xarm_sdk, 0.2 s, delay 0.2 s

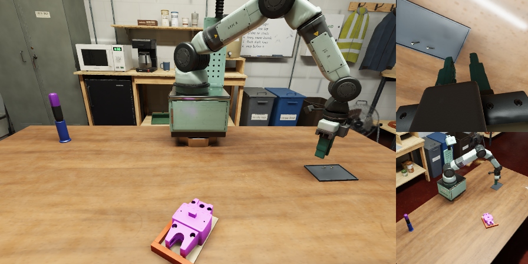R 312 416 858, 0 0 -100, 58 -82 0, 26. Camera 877 -56 1187, -91 6 -41, 5 100 3
arm.set_servo_cartesian([312.1, 416.3, 858.3, -179.9, 0.1, 35.2])
arm.set_gripper_position(232)

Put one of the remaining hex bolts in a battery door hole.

arm.set_servo_cartesian([276.3, 491.2, 819.9, -179.6, -0.2, 31.9])
